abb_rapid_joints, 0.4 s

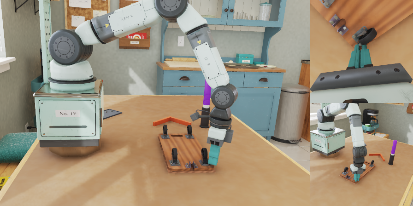R joints 16 61 -8 92 14 32 -2, 471 -214 36, -6 3 -100, 50 87 0, 6. Camera 144 -1026 453, 14 95 -26, 99 -14 4
MoveAbsJ [16.0,60.7,-8.0,92.0,14.3,31.7,-2.5], vmax, fine, tool0;
g_MoveTo 5.8;

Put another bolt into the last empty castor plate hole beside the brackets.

MoveAbsJ [16.0,61.2,-7.9,91.8,14.4,31.5,-2.5], vmax, fine, tool0;
g_MoveTo 0.0;
